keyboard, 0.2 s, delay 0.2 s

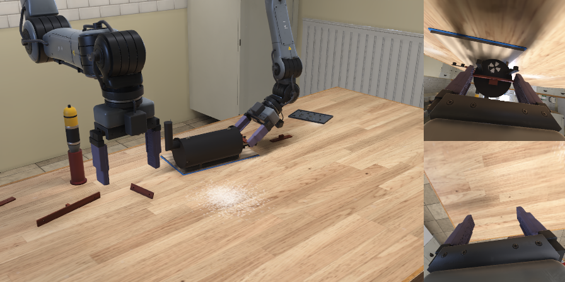R -152 381 806, 0 100 0, 77 0 64, 94. L 95 590 1475, -69 60 -40, 51 0 -86, 88. Base. Camera 647, 0 38 93, 100 1 0

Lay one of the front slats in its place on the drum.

L> a2 f5 s2 x10
